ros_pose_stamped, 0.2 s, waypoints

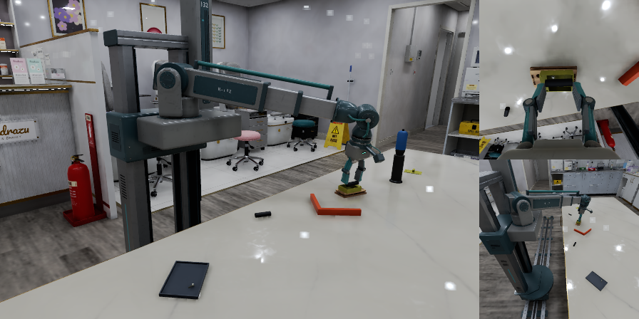R 531 392 64, -16 8 -98, -32 -95 -2, 48. Base. Camera 1033 -630 425, -70 66 -27, 69 73 0
pose: {position: {x: 0.5309, y: 0.3918, z: 0.0644}, orientation: {x: -0.983, y: 0.161, z: 0.086, w: 0.025}}
gripper: {position: 0.0480}
base: {forward: 0.0000, left: 0.0000, turn_left: 0.000}

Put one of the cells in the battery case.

pose: {position: {x: 0.5297, y: 0.3909, z: 0.0609}, orientation: {x: -0.983, y: 0.157, z: 0.079, w: 0.059}}
gripper: {position: 0.0432}
